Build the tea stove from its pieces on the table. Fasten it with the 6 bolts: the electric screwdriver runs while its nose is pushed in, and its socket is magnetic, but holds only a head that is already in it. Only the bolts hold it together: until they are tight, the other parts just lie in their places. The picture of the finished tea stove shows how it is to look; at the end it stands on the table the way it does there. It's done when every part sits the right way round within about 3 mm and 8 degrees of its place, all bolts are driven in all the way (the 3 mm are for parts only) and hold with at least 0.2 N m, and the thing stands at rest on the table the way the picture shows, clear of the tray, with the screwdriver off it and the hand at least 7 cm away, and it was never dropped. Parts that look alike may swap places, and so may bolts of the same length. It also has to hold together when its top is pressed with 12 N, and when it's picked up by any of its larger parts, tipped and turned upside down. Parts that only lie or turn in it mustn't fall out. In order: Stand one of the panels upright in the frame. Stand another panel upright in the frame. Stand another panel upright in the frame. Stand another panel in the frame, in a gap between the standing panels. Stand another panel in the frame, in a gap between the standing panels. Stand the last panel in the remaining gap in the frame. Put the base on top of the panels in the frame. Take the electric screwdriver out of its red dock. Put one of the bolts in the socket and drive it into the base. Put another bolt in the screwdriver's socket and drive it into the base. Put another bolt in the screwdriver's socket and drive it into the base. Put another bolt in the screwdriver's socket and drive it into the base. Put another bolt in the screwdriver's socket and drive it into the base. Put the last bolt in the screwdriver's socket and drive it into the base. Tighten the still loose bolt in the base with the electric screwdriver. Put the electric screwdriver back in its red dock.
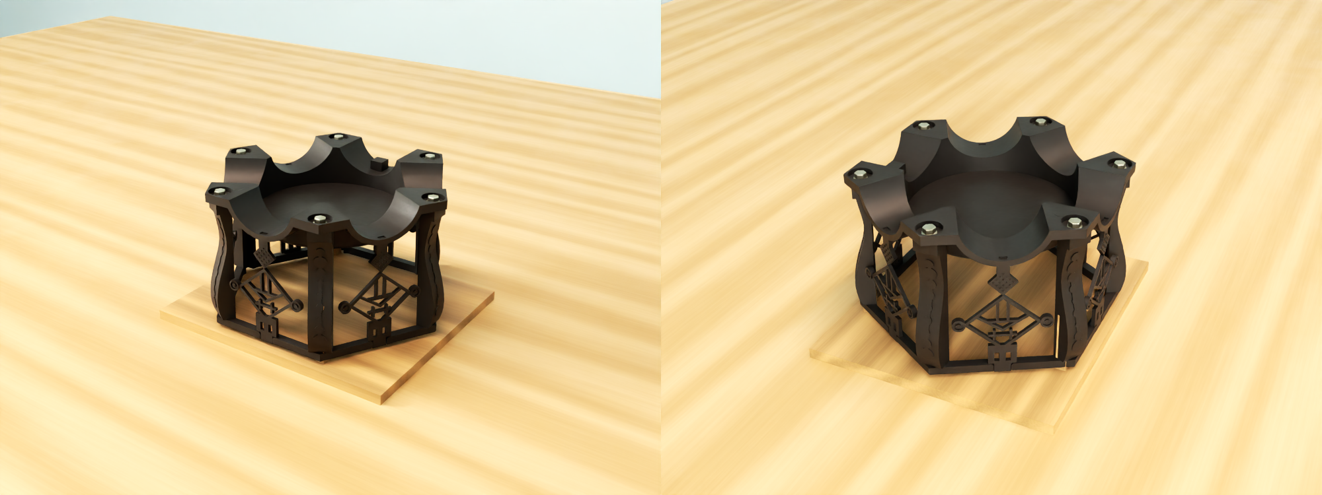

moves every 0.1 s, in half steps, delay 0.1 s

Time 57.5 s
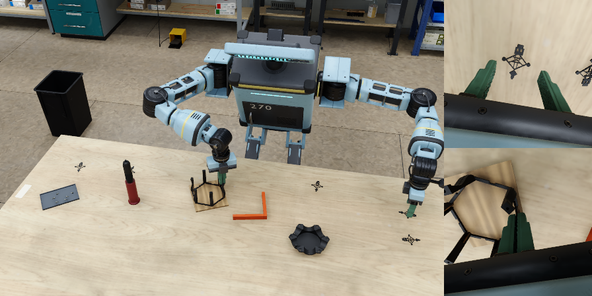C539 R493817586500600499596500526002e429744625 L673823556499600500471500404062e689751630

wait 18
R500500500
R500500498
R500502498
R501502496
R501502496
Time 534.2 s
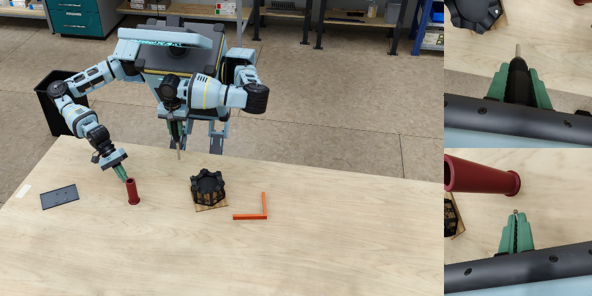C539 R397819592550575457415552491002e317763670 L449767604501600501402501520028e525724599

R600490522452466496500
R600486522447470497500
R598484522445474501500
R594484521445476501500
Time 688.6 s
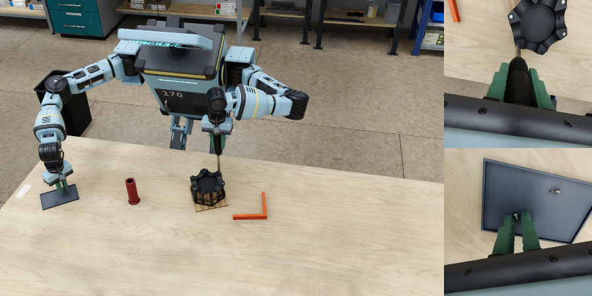C539 R328830587500600500436500423005e320750660 L491775594500600501402500520028e563739613

hold
L500496498
hold
hold
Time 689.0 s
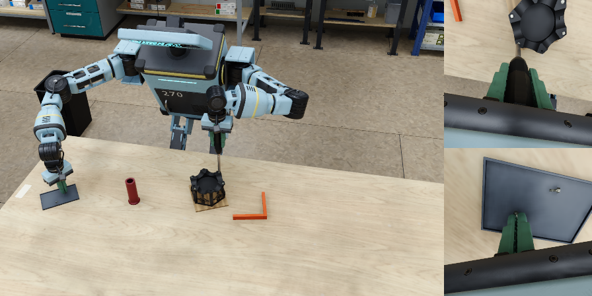C539 R328830587500600500436500423002e320750660 L491774594500600501402500520028e563739613

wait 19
R500498500 L498496502
R500492500 L498488502
R506482499498500498500 L490480500e491484494
R520474500495498493500 L472476498e478470487
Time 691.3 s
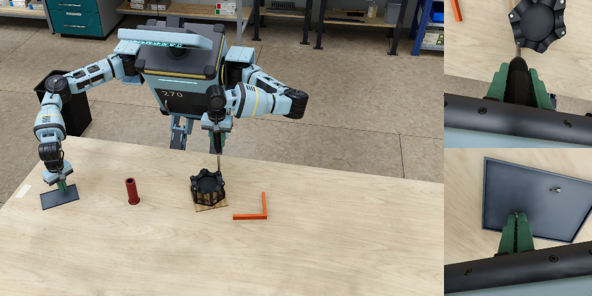C539 R328829587500600500436500423002e319750660 L491773594500600500402500520028e562738613

R541474500492498488500 L448478495e458468475
R566480497488498481500 L424486491
R587496504487496475500 L408498489
R598488500484494470500 L402496490e412486460
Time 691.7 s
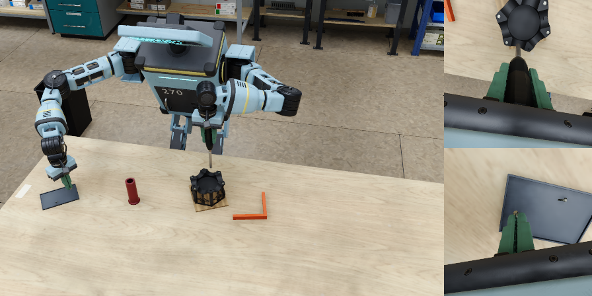C539 R337824587509599494437501422002e318747663 L480769593500600501402500520028e553733607

R605488503484494468500 L402494492
R609490506484494468500 L402492492
R608486502482496470500 L404492491
R604490501482496470500 L414496491
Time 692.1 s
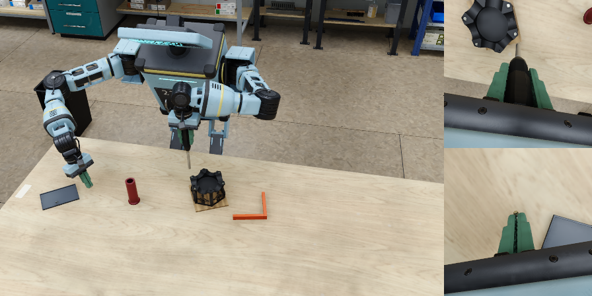C539 R360822587531593483441505419002e316751666 L458768591501600501402500520028e532730600

R602490500482494468500e500518500 L432498492
R604486501482494468500 L455498493e458490497
R602484502482496470500 L475498495
R600484502480496469500
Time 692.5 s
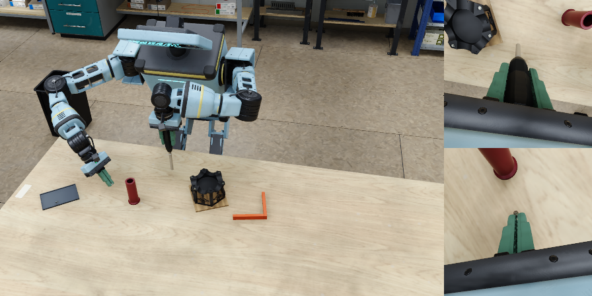C539 R383820587552581472446507416002e316755667 L443768589501600501402501520028e517729598

R599490504480496469500 L500500500502500500500
R599490504479498471500
R601490504479498471500
R603488505480498469500
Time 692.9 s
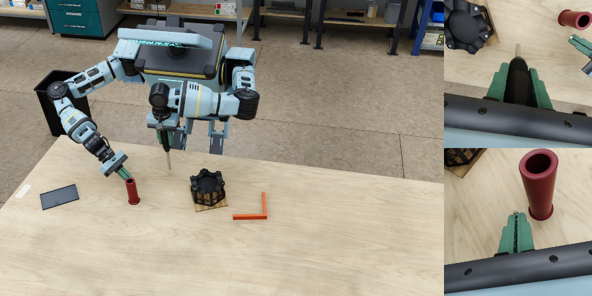C539 R405816587569562463449505414002e319762665 L442767589500600501402500520028e516728598

R601484504479498471500e530540475
R601480506479496471500
R593480505481496472500
R581484502483498474500
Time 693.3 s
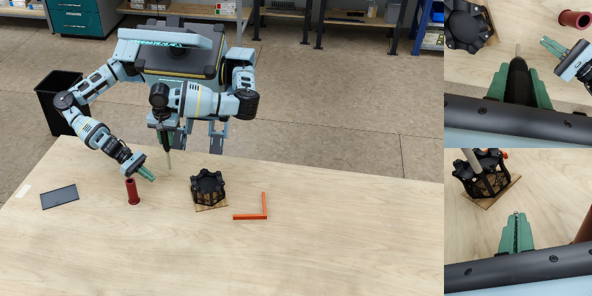C539 R427813588581539457452502412002e325771660 L442767589500600501402500520028e516728598

R567488501486498479500
R547492501491500486500
R526496501493500493500
hold
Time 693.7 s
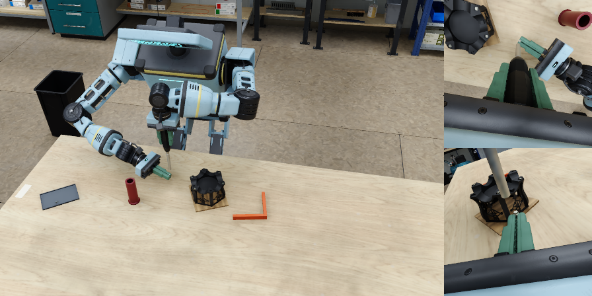C539 R442810588586521455453501412002e333784658 L442767589500600501402500520028e516728598

hold
hold
hold
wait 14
R502500502504500503500e498486491
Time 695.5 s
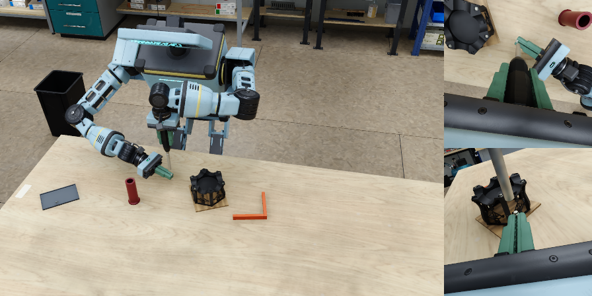C539 R443810588587520454454500411002e334786659 L442767589500600501402500520028e516728598

R500502502505500507500
R498500500506500509500e493472484
R498500502508500510500
R496500499507500507500
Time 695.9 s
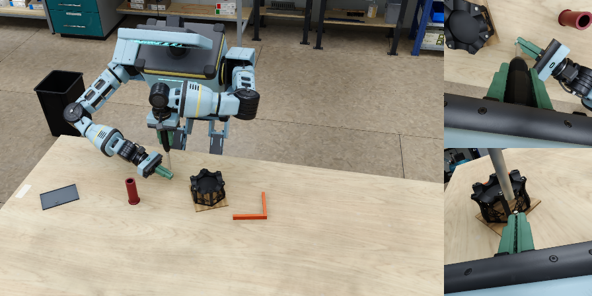C539 R443810588586525455454501411002e333782656 L442767589500600501402500520028e516728598

hold
hold
hold
hold
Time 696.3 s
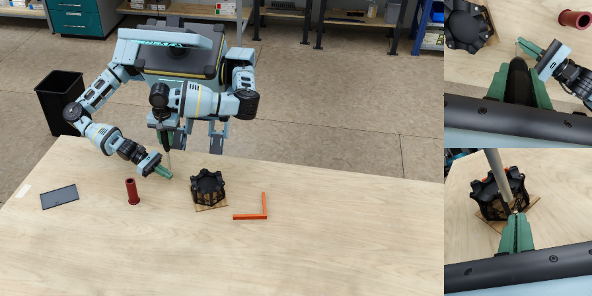C539 R443810588585529456454502411002e333782656 L442767589500600501402500520028e516728598

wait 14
L500502500
L500508498
L503516496
L505520495
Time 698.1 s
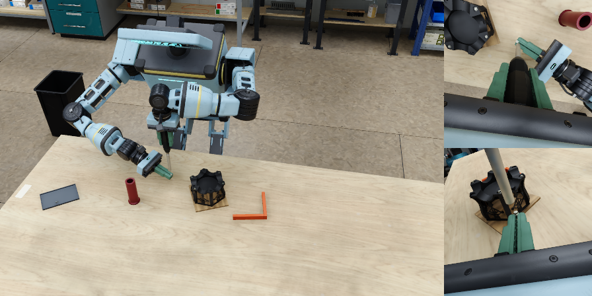C539 R443810588585529456454502411002e333782657 L442769589500600501402500520028e516729597

L505522495
L503518496
L500512498
L500508500
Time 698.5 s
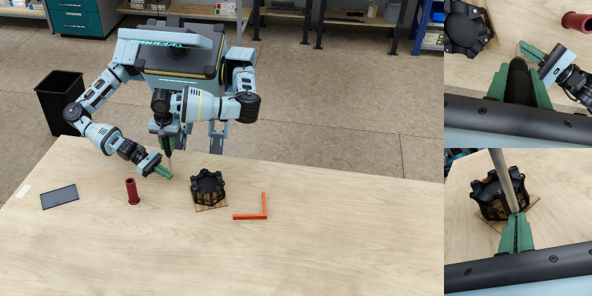C539 R443810588585529456454502411002e333782657 L443773588500600501402500520028e518731597

hold
L502504500500494500500
L500502498500456500500
L496502497500412500500
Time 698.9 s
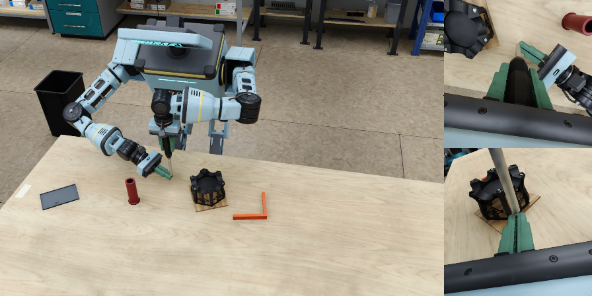C539 R442811588585529456454502411002e333782657 L443774588500600501401500514028e518732597

L498502500498390500500
L502502500498392500500e505486503
Re501510506 L504502501500428500500
L502502502500478500500
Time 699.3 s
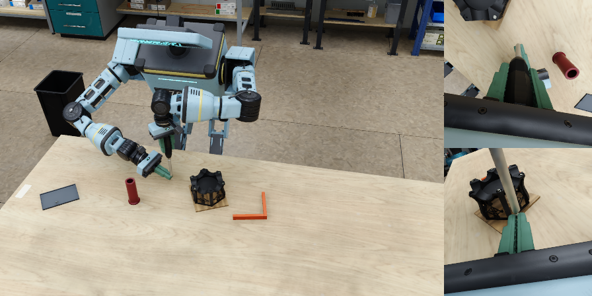C539 R442810588585529456454502411002e334781656 L443773588500600501418500442028e518730597

L499504504500540500500
L499498504500590500500e498502500
L500504502500610500500
L498502500500616500500
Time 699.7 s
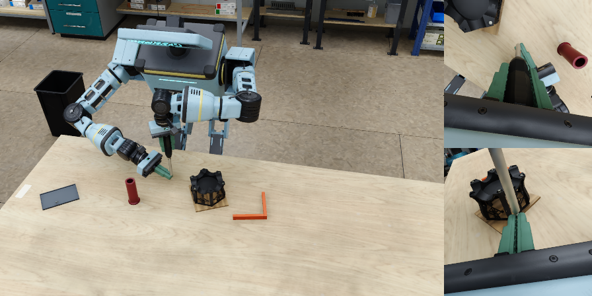C539 R443810588585529456454502411002e334783657 L443774588500600501403500477028e518731597

L498502500500618498500
L500502498500618498500
L503502496500614500500e502506500
Re500500500 L505502497500610500500
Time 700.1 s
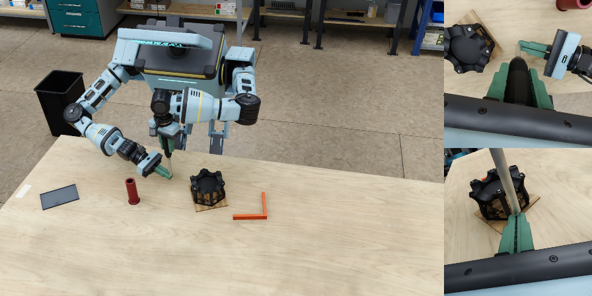C539 R443810588585529456454502411001e334783657 L442774588500600501420499560028e517733597

L504504501500572500500
L501506504500520498500e500502500
L497498504498460500500
L499504504500412500500
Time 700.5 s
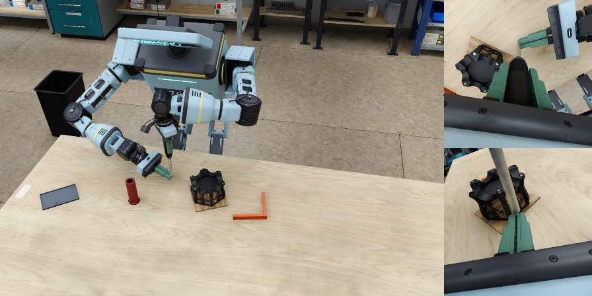C539 R442810588585529456454502411001e334782657 L443773588500600500448500585028e518734597

L500504502502390500500
L498500500500390500500e502488500
Re498510502 L498500500500428500500
L498500500500472500500
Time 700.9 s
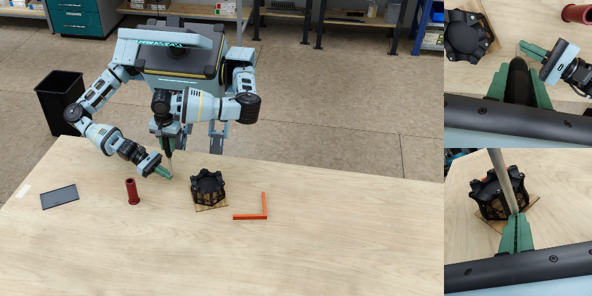C539 R443811588585529456454502411001e334783657 L443774588501600501403500526028e518732597

R500494500 L500498500
hold
hold
L500502500
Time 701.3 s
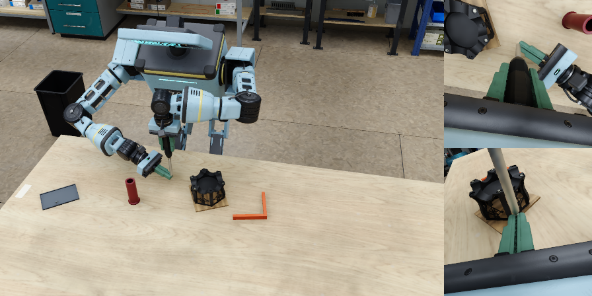C539 R443810588585529456454502411002e334783657 L443774588500600501402500520028e518731597

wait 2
L500500500
L500494502
L500486502
L500476502
L500470500
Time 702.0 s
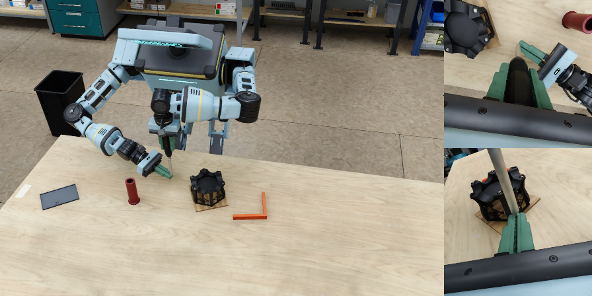C539 R443810588585529456454502411002e334783657 L443773588500600501402500520028e518731597

L500470498
L500478498
L502486500
R500502500
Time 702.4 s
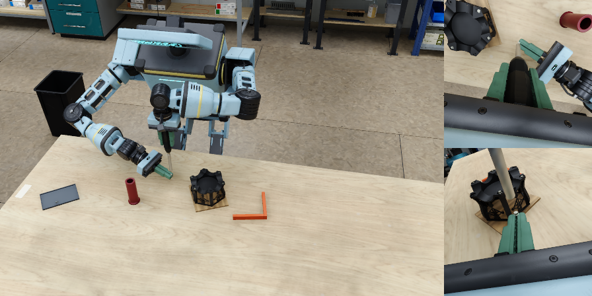C539 R443810588585529456454502411002e334783657 L443767588500600501402500520028e517728598

hold
hold
hold
hold
L500498500
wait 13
L500500500
L498504500
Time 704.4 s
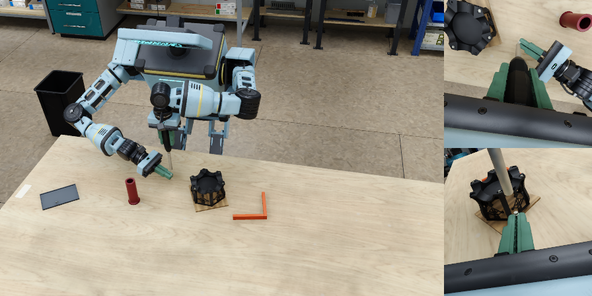C539 R443810588585529456454502411002e334783657 L443766588500600501402500520028e517728598

L498510502
L500518502
L500524502
L498524502
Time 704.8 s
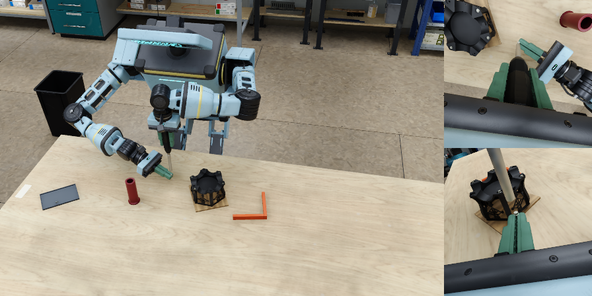C539 R443810588585529456454502411002e334783657 L443769588500600501402500520028e517729597

L496522501
L496516501
L498508500
L500504500
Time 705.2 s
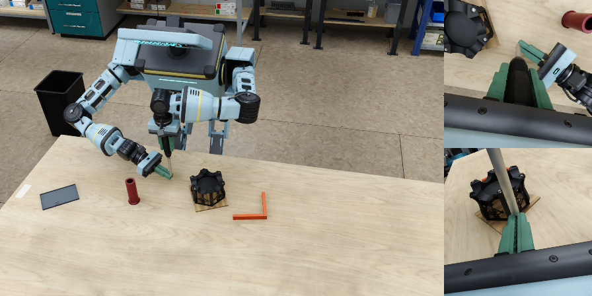C539 R442810588585529456454502411002e334783657 L442774588500600501402500520028e517732597

L500504500500486500500
L500502498500442500500
L499502496500402500500
L500502498500388500500
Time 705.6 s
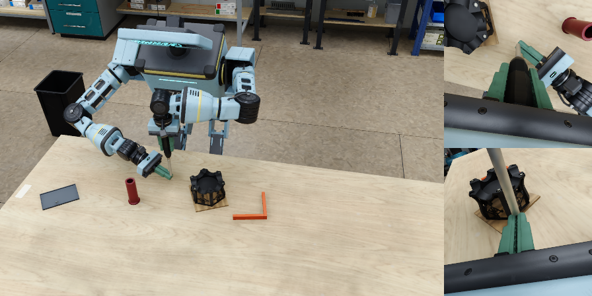C539 R442811588585529456454502411002e334783657 L442774588500600501400500501028e517732597

L502502500498400502500e506488501
Re498498500 L502502500498444502500
L500502502500496500500
L498500502500556500500
